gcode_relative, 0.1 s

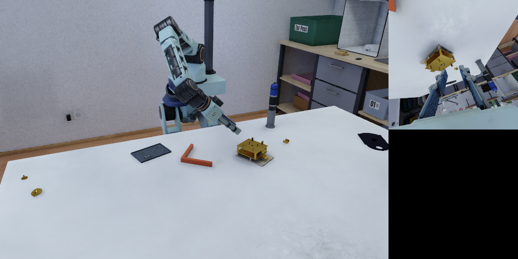R 569 -31 131, -7 74 -67, -99 2 13, 38. Base. Camera 1581 -581 663, -85 32 -43, 36 93 -1

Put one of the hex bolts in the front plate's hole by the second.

G91 G1 X-8.7 Y-19.1 Z-4.8 A-3.1 B0.6 C-1.2 S30.0
